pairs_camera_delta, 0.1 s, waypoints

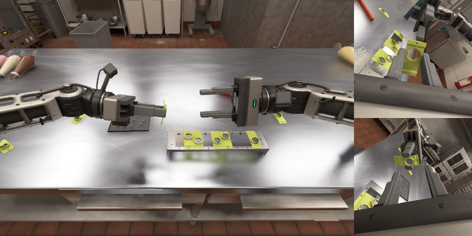R 68 -35 377, -100 5 2, -6 -95 -31, 43. L -39 -17 392, 99 11 12, 9 22 -97, 28. Base. Head 0 45. Camera 437, 0 -71 -71

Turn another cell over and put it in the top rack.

R: position x=-16 y=+2 z=+3 rotation rx=-3.5 ry=-1.1 rz=+2.5 | L: position x=+28 y=-8 z=-8 rotation rx=+2.0 ry=+5.3 rz=-4.6 grip=-5 | base forward=+0 left=+0 turn_left=+0.0 | head pan=-0.2 tilt=-0.7
